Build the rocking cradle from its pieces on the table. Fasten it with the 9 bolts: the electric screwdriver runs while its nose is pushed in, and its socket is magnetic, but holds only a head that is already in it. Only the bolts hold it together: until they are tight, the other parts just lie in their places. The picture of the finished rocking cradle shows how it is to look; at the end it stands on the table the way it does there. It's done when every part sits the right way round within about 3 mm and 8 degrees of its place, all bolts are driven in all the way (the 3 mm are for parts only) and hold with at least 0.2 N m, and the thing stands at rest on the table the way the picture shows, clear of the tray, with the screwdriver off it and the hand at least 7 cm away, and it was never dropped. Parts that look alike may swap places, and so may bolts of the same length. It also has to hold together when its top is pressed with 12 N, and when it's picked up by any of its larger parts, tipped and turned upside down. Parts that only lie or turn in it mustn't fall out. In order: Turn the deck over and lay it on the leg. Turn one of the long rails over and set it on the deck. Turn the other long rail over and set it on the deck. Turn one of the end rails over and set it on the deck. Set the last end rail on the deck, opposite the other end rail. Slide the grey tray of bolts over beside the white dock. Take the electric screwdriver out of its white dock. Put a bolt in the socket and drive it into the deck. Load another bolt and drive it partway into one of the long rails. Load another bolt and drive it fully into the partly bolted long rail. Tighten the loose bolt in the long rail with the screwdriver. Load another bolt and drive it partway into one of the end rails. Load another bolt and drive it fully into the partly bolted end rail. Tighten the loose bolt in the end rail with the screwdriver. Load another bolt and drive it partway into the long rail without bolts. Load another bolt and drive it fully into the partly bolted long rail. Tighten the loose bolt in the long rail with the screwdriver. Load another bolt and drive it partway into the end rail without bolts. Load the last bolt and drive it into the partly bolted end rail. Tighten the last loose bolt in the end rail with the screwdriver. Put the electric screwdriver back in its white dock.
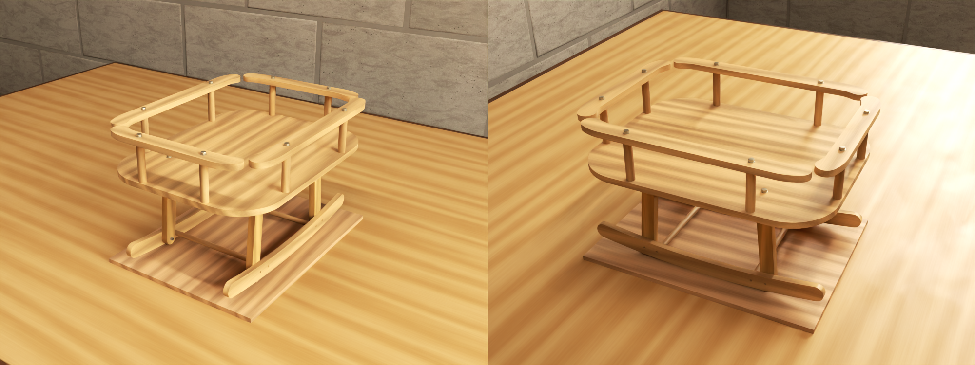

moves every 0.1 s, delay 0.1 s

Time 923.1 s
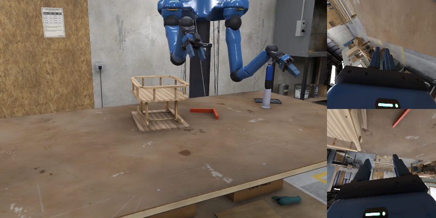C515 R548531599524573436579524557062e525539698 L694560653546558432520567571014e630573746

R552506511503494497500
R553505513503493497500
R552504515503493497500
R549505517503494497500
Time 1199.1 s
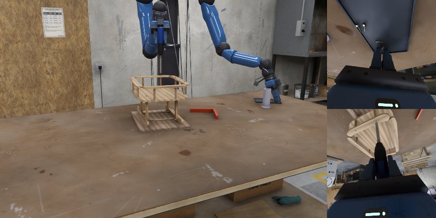C515 R496515609504579438600500506036e479528697 L672599658533591474561501579009e599527730

R501499501
hold
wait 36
L499500500500500500491
R500499501
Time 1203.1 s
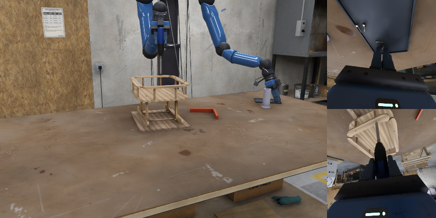C515 R497515609504579438600500506036e479528697 L672599658533591474561501579009e599527730

R499500501
hold
R499500501
R499500500
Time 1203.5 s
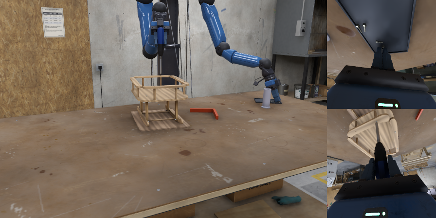C515 R496516609504579438600500506036e479528698 L671599658533591474561500579002e599527731

R500500500
hold
R501500501
R501501501
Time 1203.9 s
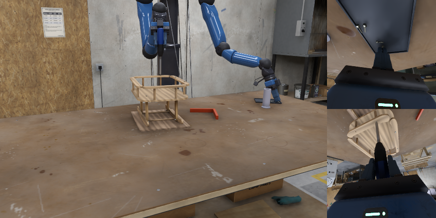C515 R496516609504579438600500506036e478529698 L671600658533591474561500579002e599527731

hold
R500500502
hold
hold
